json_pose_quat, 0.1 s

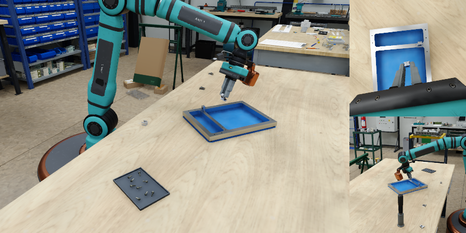R 669 25 112, -24 -30 -92, -77 64 0, 14. Base. Camera 812 -1023 518, -29 85 -44, 94 33 0
{"arm": {"position": [0.669, 0.025, 0.112], "rotation": [0.177, 0.418, -0.887, 0.083], "gripper": 0.014}, "base": [0.000, 0.000, 0.000]}

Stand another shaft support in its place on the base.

{"arm": {"position": [0.707, 0.083, 0.105], "rotation": [0.242, 0.384, -0.885, 0.105], "gripper": 0.000}}
